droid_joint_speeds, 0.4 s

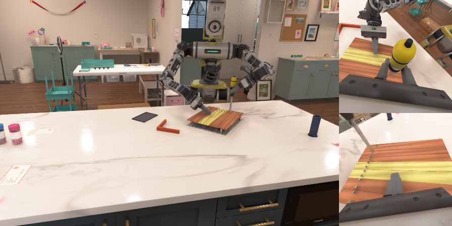R joints 45 22 -49 68 -88 57 -63, 545 -19 54, 16 80 -58, 98 -19 0, 0. L joints 65 28 -51 62 -71 99 96, 500 112 186, -33 -70 -64, -90 43 0, 31. Torso joints 386. Base. Camera 1980 -114 559, -94 -10 -34, -11 99 2

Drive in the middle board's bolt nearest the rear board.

[0.00, 0.00, 0.00, 0.00, 0.00, 0.00, 0.00, 1.00, 0.00, 0.00, 0.00, 0.00, 0.00, 0.00, 0.00, 0.80, 0.000, 0.000, 0.000, 0.000]
